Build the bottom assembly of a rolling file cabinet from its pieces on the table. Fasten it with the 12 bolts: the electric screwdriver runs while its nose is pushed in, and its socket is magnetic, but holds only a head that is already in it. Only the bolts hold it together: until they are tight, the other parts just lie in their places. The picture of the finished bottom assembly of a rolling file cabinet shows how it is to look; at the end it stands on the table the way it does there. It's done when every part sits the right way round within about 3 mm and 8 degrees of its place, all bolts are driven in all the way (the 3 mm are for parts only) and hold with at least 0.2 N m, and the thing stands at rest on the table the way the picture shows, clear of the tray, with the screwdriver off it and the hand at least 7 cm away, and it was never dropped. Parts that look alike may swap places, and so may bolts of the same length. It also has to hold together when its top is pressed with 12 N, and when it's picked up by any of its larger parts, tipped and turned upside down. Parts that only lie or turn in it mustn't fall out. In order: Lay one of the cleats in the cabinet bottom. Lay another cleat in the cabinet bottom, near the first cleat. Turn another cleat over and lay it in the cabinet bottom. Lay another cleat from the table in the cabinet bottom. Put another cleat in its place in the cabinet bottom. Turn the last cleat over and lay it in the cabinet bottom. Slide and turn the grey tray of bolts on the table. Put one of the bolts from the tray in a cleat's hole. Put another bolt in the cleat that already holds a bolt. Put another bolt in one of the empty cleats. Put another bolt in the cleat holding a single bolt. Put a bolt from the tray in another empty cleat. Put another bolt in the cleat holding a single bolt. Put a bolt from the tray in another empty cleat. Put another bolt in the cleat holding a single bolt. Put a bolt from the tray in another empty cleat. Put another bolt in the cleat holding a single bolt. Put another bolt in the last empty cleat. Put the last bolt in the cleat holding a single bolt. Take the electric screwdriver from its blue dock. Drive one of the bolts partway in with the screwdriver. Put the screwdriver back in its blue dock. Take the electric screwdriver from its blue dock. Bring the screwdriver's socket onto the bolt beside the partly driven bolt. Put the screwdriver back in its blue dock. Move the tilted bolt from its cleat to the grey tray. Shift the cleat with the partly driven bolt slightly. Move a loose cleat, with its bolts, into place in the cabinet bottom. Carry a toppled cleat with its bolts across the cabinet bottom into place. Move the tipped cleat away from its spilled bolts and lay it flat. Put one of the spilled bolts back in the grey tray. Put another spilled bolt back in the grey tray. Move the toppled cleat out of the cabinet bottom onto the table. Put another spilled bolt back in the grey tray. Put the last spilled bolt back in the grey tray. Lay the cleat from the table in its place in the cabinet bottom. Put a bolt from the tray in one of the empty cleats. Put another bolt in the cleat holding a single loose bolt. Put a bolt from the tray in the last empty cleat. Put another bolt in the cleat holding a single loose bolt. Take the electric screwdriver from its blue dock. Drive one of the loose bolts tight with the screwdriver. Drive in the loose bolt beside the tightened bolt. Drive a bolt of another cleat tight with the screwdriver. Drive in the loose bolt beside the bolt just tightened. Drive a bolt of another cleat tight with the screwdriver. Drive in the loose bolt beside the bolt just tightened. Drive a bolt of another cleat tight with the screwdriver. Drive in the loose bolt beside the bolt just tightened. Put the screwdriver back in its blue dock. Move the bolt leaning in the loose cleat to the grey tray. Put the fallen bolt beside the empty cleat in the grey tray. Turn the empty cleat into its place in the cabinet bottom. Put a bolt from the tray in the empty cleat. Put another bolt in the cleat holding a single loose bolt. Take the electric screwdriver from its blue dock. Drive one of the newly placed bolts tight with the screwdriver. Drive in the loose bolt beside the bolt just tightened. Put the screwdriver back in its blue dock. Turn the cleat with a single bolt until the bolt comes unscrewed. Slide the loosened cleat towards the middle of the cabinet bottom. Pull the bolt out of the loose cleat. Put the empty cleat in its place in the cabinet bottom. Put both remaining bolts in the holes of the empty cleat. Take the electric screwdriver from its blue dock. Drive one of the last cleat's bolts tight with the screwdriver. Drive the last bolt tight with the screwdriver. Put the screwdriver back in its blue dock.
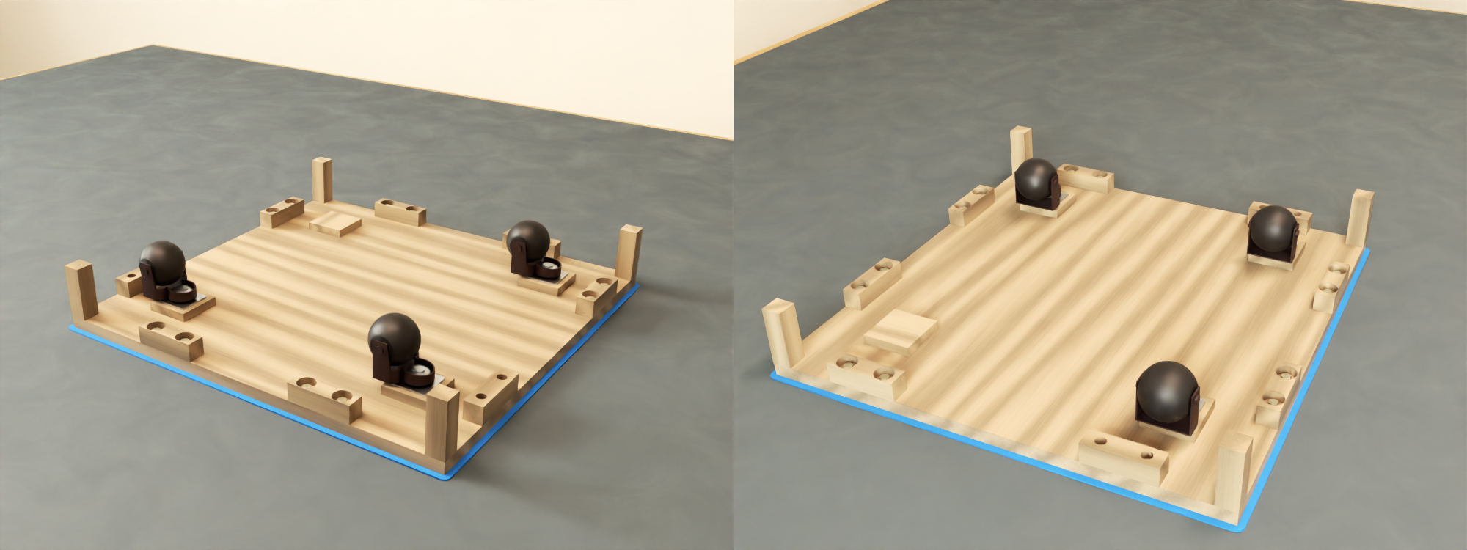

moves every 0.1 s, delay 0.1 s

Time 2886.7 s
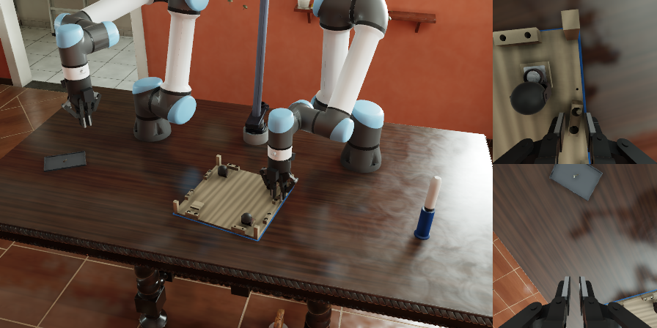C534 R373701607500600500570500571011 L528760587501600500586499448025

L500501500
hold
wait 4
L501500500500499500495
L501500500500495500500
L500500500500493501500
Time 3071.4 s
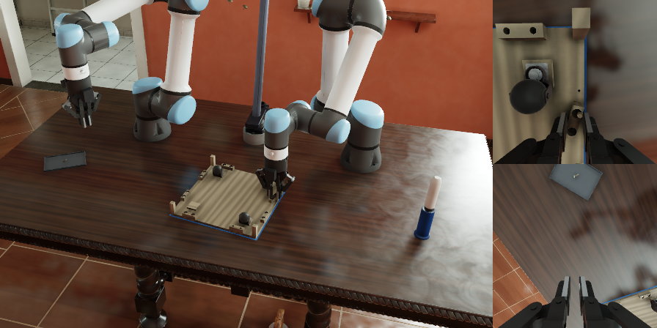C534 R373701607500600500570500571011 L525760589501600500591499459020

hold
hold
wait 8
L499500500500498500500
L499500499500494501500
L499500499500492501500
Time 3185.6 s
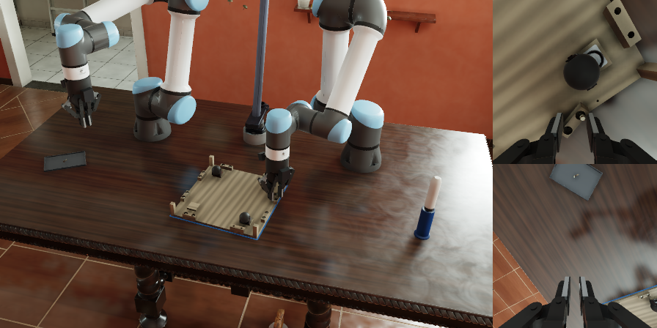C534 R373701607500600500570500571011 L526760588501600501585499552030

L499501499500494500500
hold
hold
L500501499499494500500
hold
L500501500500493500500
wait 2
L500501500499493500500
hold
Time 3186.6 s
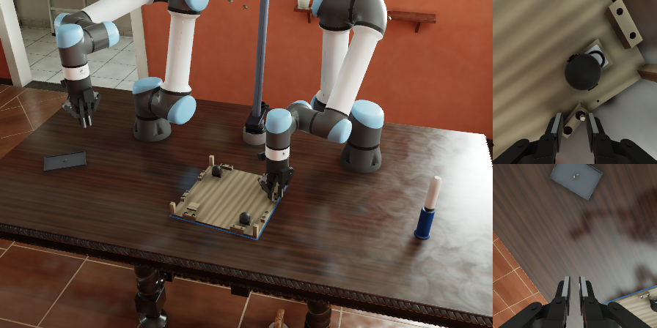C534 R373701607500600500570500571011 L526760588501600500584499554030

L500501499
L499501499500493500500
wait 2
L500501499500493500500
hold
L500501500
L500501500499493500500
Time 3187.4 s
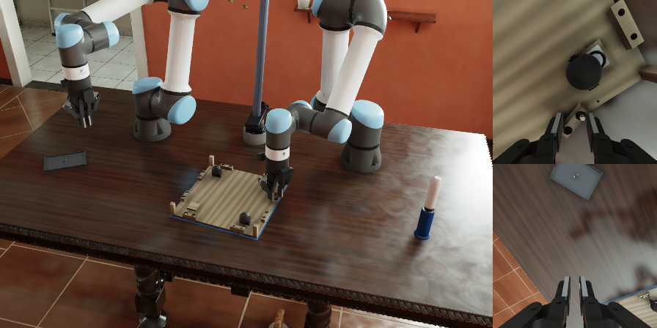C534 R373701607500600500570500571011 L526760588501600501584499555030

hold
L500501499
hold
L500501499500493500500
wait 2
L500501499499493500500
hold
L499501499
hold
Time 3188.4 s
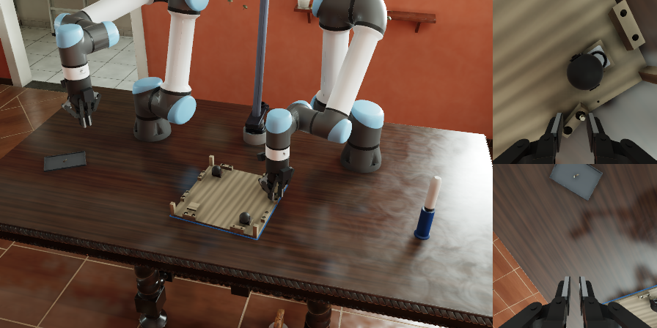C534 R373701607500600500570500571011 L526760588501600501583499556030

hold
hold
L500501499500493501500
hold
hold
hold
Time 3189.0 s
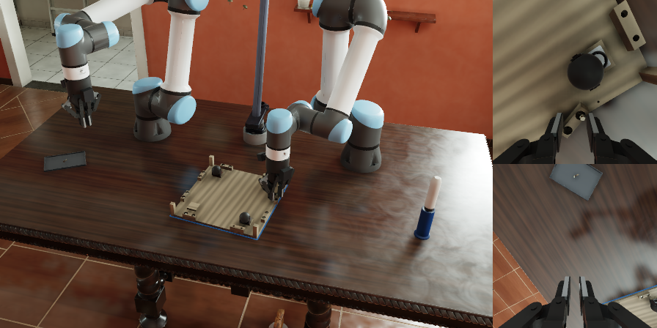C534 R373701607500600500570500571011 L526760588500600501582499557030

hold
L500501499499493500500
hold
hold
hold
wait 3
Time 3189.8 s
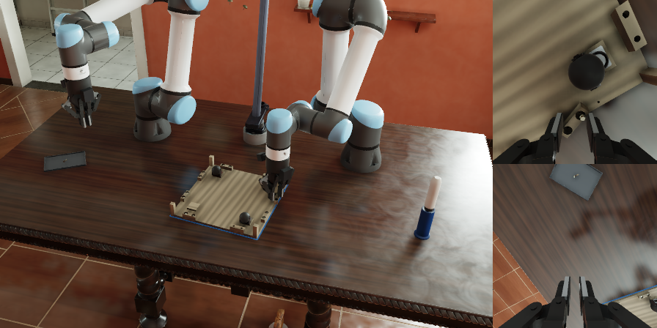C534 R373701607500600500570500571011 L526760588500600501581499558030

L500501499499494500500
hold
hold
L500501499500494500500
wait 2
L500501499499494500500
hold
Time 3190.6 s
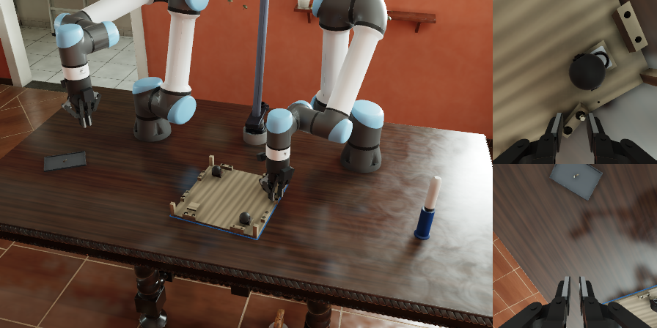C534 R373701607500600500570500571011 L526760588500600501581500559030

L500500499500494500500
hold
L500501499499494499500
hold
L499501499500494500500
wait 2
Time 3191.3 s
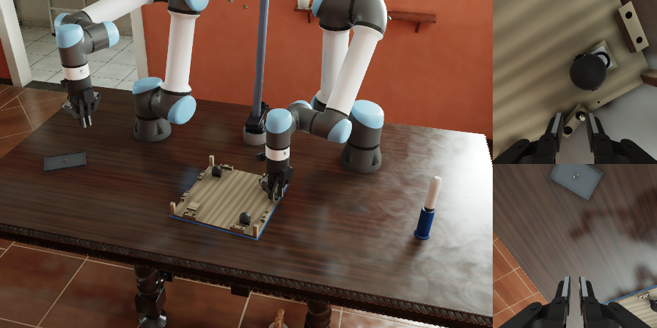C534 R373701607500600500570500571011 L526760588501600501580499560030

L499501499499494500500
hold
L499500499500494500500
hold
hold
L499500499500494501500
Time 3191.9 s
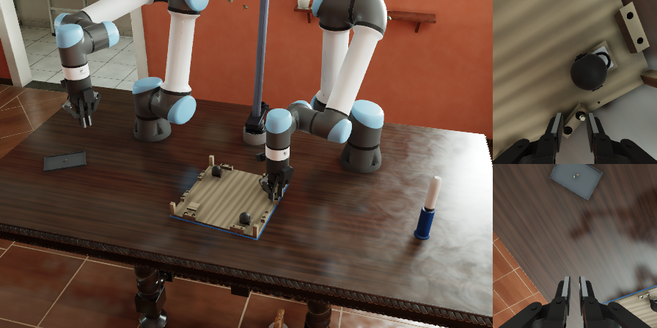C534 R373701607500600500570500571011 L526760588501600501579499561030

hold
L500501499499494500500
hold
L500501499499494500500
hold
hold
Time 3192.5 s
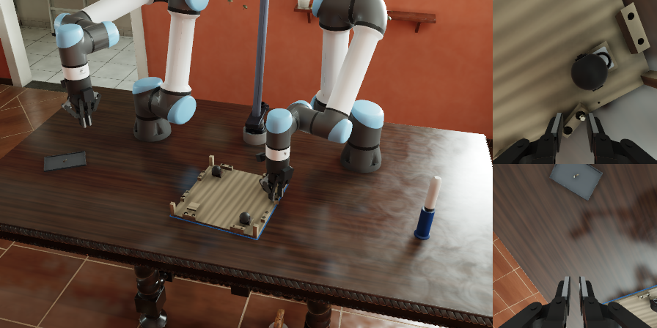C534 R373701607500600500570500571011 L526760588500600501579499562030

L500501499499494500500
hold
hold
L500501499500494500500
hold
hold
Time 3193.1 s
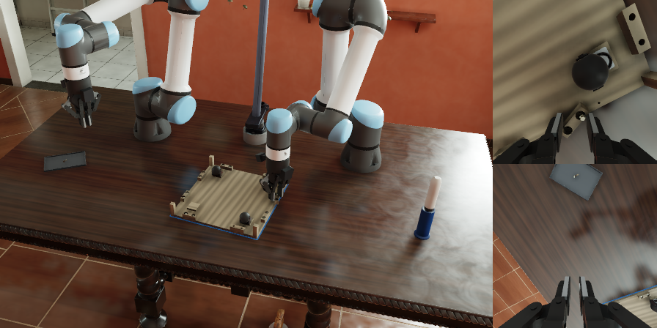C534 R373701607500600500570500571011 L526760588500600501578499563030

hold
hold
hold
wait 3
L499501498499495500500
hold
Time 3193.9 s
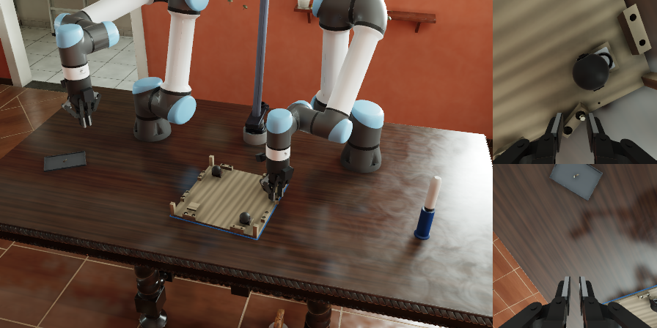C534 R373701607500600500570500571011 L526760588501600501577499563030

hold
hold
L499501498499495500500
hold
L499501499499494500500
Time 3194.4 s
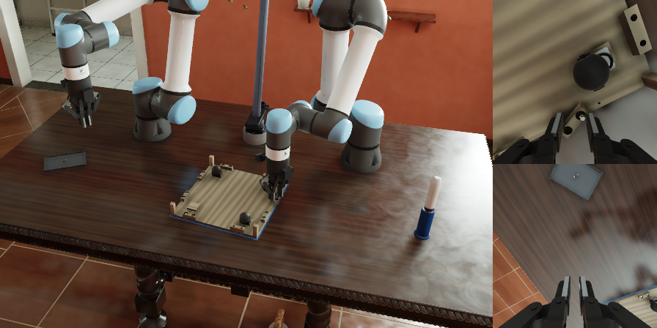C534 R373701607500600500570500571011 L526760588501600501577499564030

hold
hold
L499501499500494501500
hold
L499501499500494500500
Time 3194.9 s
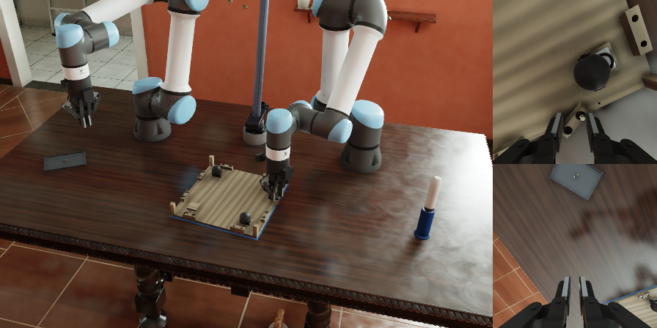C534 R373701607500600500570500571011 L527760588500600501576499565030

L499501499500493500500
hold
hold
L499501499499493500500
hold
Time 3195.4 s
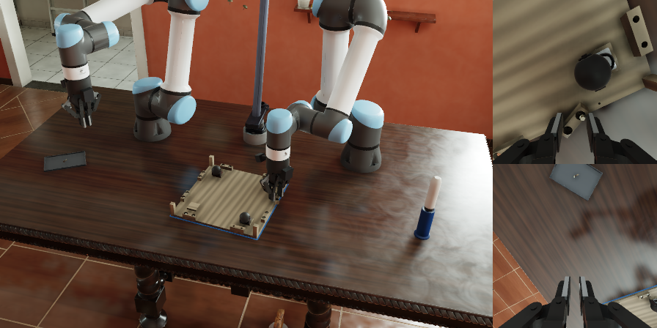C534 R373701607500600500570500571011 L527760588501600501575499566030

L499501500499493500500
hold
L499501500500493500500
L499501499500493501500
hold
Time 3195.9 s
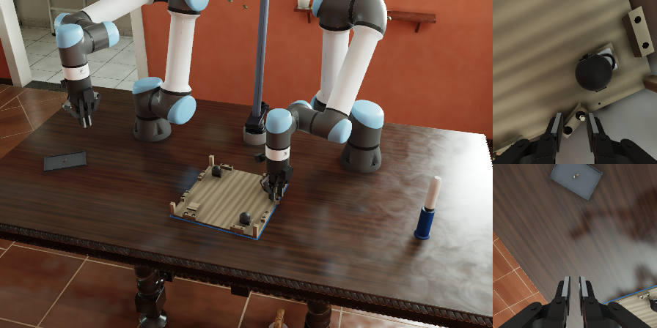C534 R373701607500600500570500571011 L527760588501600501575499567030

L499501499499493500500
L499501499499493500500
hold
hold
L500501499499493500500
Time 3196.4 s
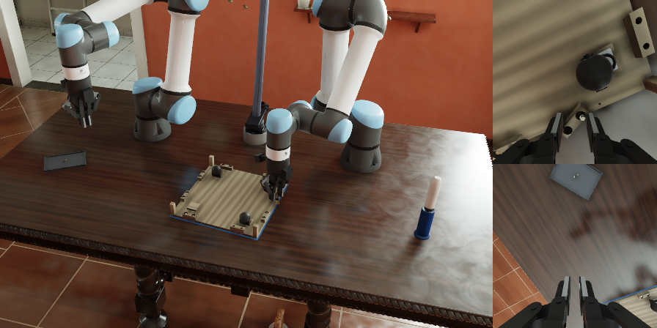C534 R373701607500600500570500571011 L527760588501600501574499567030

hold
hold
L500501499500493500500
hold
hold
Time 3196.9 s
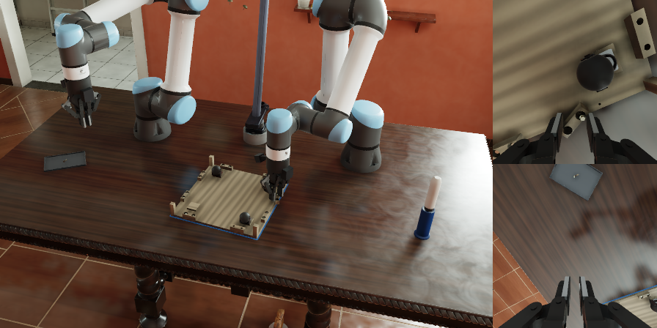C534 R373701607500600500570500571011 L527760588500600501573499568030

hold
L499501499
hold
L499501499499493500500
hold
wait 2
